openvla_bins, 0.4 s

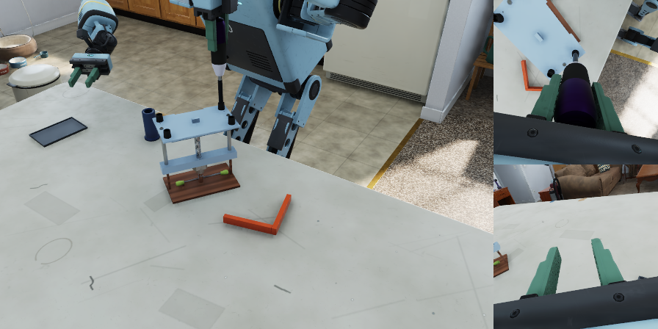R -481 -237 1343, -10 70 -71, -99 -5 9, 40. L -67 -284 1080, 0 80 59, 50 -51 70, 37. Base. Camera 762, -1 -81 -58

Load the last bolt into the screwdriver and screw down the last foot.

128 128 128 128 128 128 92 127 131 131 128 128 128 2 128 128 128
